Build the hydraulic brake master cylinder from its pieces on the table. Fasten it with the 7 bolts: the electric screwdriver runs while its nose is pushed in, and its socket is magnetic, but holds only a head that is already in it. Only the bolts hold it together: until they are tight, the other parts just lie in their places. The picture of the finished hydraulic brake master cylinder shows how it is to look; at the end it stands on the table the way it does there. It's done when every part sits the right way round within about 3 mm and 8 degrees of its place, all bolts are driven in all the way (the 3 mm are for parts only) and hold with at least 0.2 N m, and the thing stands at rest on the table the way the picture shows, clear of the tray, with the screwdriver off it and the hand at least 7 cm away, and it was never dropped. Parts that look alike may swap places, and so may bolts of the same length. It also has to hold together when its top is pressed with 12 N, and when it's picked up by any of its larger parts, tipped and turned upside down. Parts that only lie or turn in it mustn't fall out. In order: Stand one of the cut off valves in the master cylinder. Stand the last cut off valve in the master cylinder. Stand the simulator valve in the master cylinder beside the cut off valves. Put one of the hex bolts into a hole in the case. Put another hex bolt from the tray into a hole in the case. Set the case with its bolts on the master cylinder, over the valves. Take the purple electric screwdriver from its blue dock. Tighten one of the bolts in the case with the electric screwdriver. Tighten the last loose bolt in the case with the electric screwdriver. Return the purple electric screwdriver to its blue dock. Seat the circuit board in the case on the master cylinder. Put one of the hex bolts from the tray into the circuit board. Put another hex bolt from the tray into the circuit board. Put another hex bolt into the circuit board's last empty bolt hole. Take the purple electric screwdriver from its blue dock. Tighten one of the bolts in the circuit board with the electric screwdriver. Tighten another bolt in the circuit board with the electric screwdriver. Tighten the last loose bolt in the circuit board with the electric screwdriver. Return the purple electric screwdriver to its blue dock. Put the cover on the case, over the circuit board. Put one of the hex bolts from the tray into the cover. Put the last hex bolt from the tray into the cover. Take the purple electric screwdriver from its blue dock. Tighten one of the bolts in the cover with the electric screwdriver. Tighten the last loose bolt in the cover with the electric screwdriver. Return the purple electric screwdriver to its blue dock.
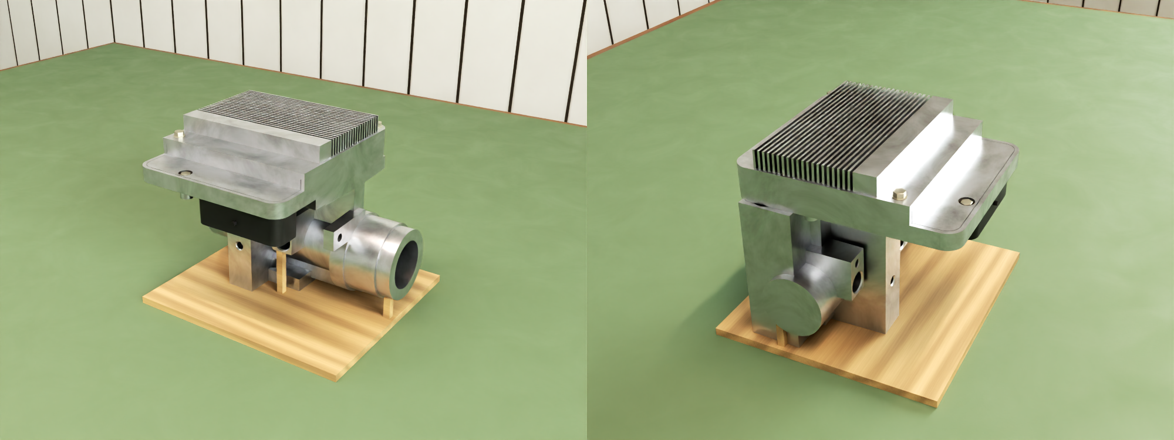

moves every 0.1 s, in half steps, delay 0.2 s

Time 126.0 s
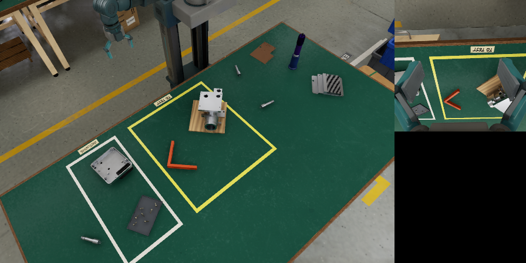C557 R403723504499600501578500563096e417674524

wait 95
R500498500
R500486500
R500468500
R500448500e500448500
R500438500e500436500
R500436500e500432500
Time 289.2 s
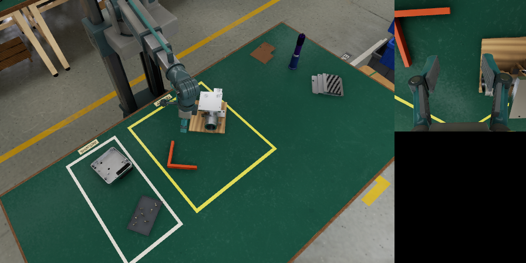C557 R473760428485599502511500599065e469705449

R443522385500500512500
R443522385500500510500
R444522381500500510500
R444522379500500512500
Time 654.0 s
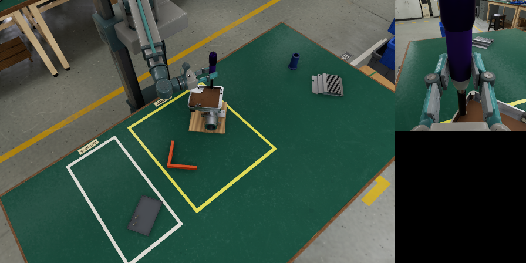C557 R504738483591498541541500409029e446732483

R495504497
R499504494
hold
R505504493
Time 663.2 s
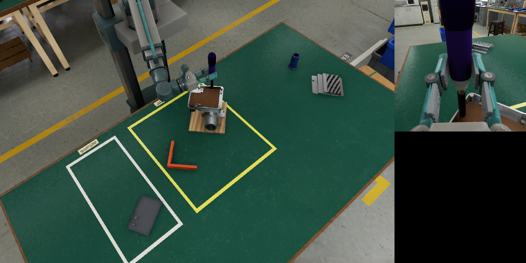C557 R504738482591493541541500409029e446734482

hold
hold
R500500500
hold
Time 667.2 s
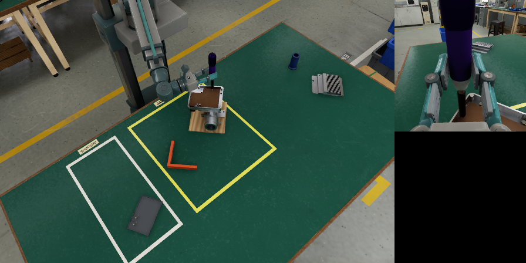C557 R504738482591493541541500409029e446735482

R498504500
R498504498
R499502496
hold
R502504498
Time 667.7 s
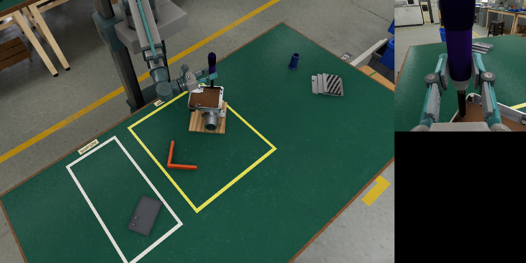C557 R504738482591493541541500409029e446735482

R500504500
hold
hold
hold
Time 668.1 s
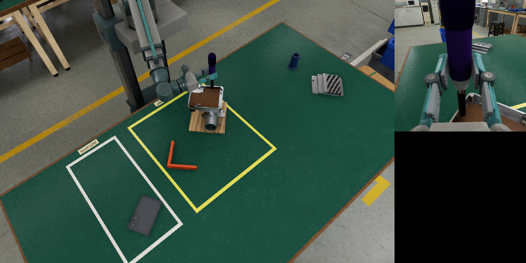C557 R504738482591492541541500409029e446735482

hold
hold
R500504500
hold
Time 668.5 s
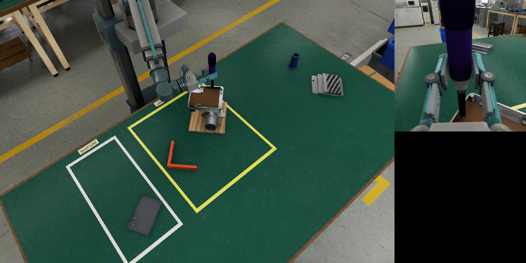C557 R504738482591492541541500409029e446735482

R500504498
R499504496
R502502498
hold
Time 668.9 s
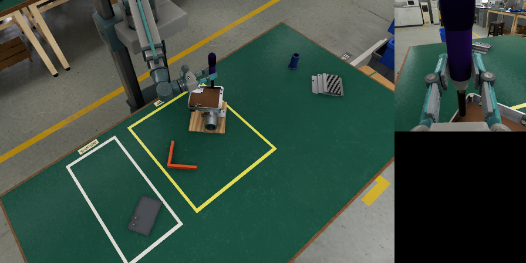C557 R504738482591492541541500409029e446735482

R504504501
hold
R501504504
hold
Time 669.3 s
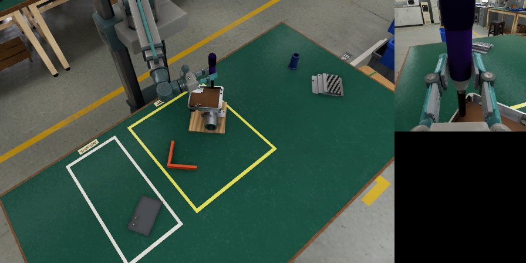C557 R505738482591493541541500409029e446735482

R499504504
R496502503
R494502501
hold
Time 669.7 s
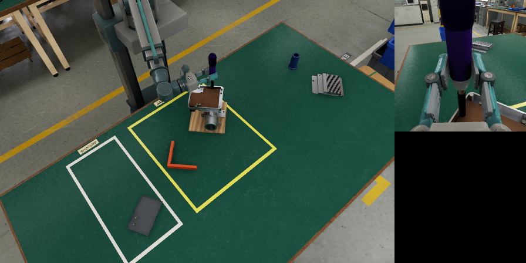C557 R505739482591493541541500409029e446735482

R496504499
R497504496
hold
R501502496
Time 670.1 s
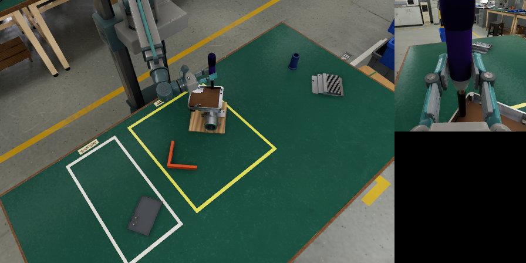C557 R504739482591492541541499409029e446736482

hold
R504504497
R504504499
R504504501
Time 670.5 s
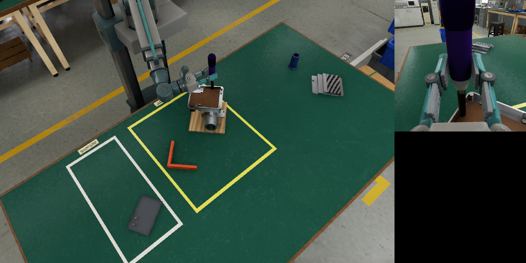C557 R504739482591492541541500409029e446736482

R503502504
hold
R498504502
R498504500
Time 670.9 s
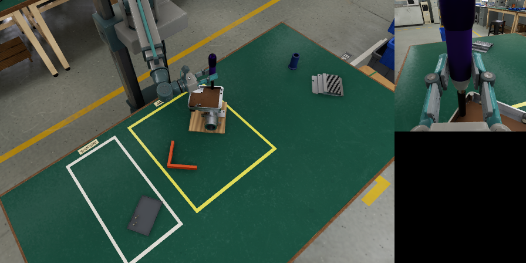C557 R505739482591493541541500409029e446735482

hold
hold
hold
hold
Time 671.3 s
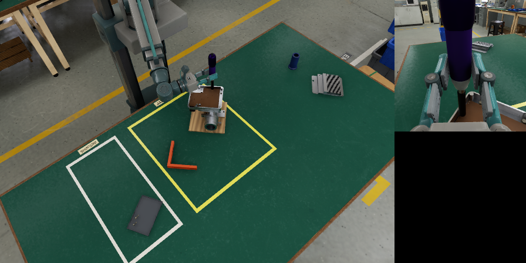C557 R504739482591493541541499409029e446736482

hold
hold
hold
R500504500
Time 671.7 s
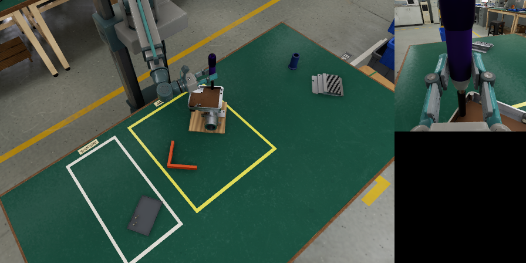C557 R504739482591493541541500409029e446736482

R500506500
hold
R500506500
hold
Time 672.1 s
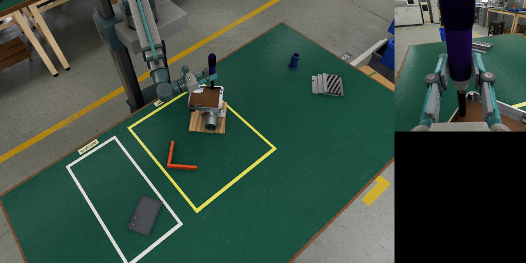C557 R504739482591493541541500409029e446736482

R500506500
hold
R500506500
R500506500
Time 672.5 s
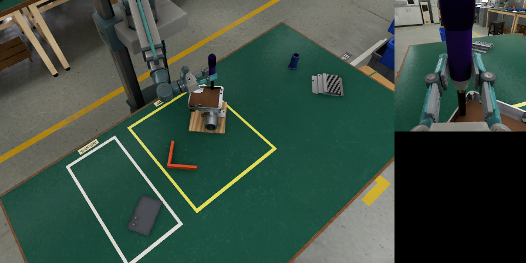C557 R504740482591492541541500409029e446736482

hold
R500506500
hold
R500506500
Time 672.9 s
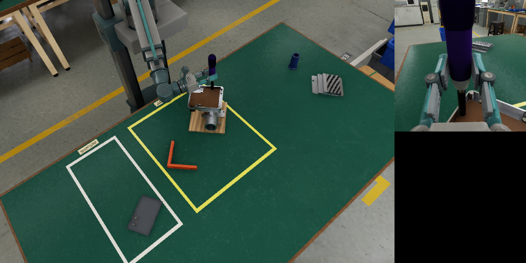C557 R504740482591492541541500409029e446737482

hold
R500506500
R500506500
hold
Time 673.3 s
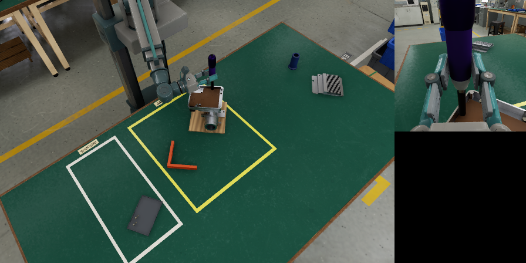C557 R504740482591492541541500409029e446737482

R500506500
hold
R500508502
hold
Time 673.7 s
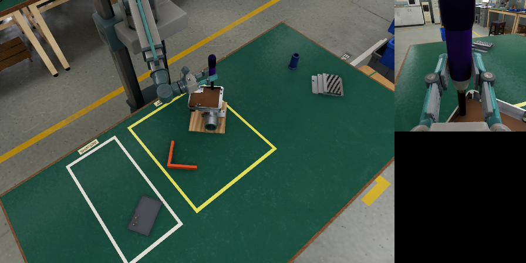C557 R504740482591492542542500409029e446737481

R500506500
hold
hold
R500508500
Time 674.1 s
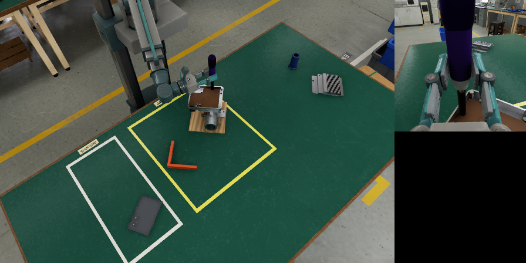C557 R504741482591492541541499409029e446737482

hold
hold
hold
hold
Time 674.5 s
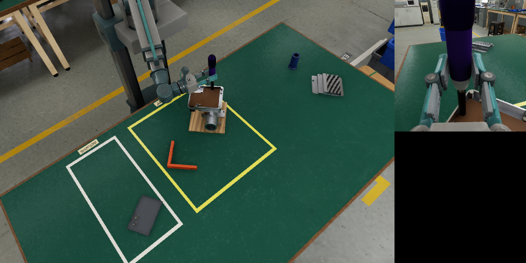C557 R504741482591492541541500409029e446737482

hold
hold
hold
hold
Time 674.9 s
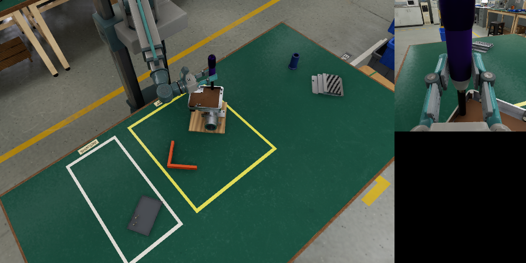C557 R504741482591492541541500409029e446737482

hold
hold
hold
hold
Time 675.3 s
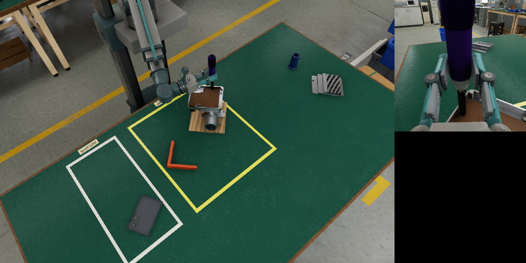C557 R504741482591492541541500409029e446737482

hold
hold
hold
hold
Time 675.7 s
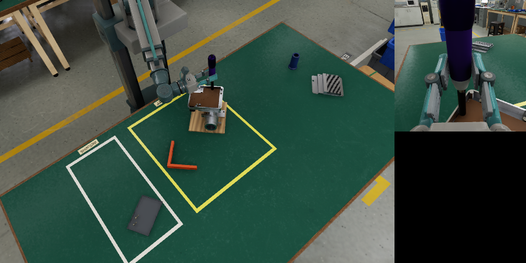C557 R504741482591492541541500409029e446737482

hold
hold
hold
hold
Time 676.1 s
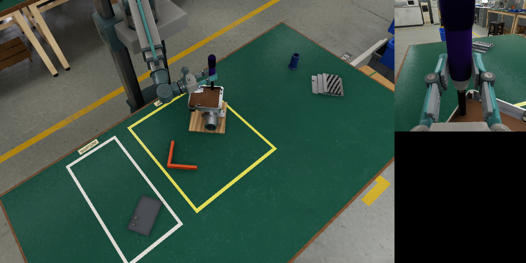C557 R504741482591492541541500409029e446737482

hold
hold
hold
hold
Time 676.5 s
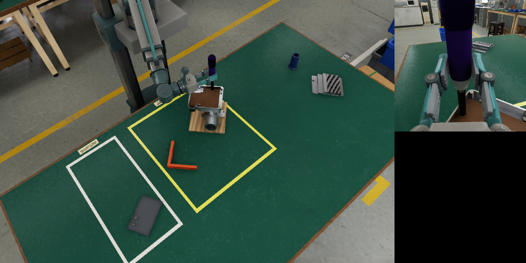C557 R504741482591492541541500409029e446737482

hold
hold
hold
hold
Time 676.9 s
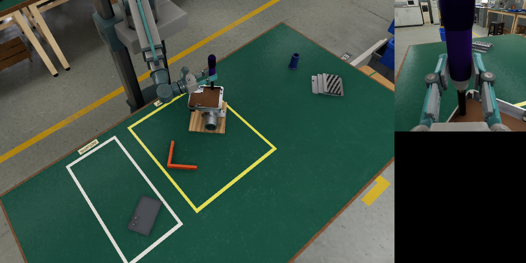C557 R504741482591492541541500409029e446737482

hold
hold
hold
hold
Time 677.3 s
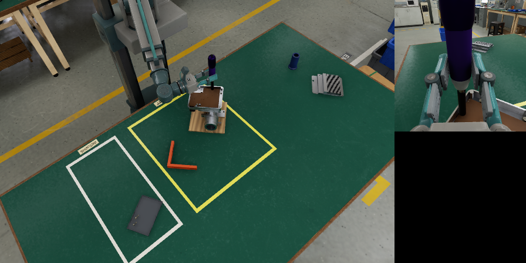C557 R504741482591492541541500409029e446737482

hold
hold
hold
hold
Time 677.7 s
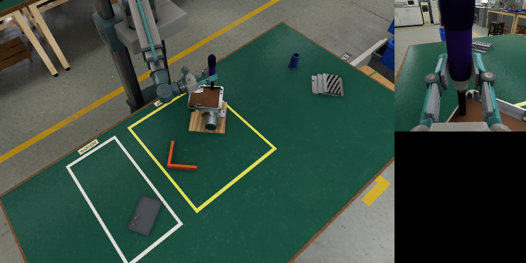C557 R504741482591492541541500409029e446737482

hold
hold
hold
hold
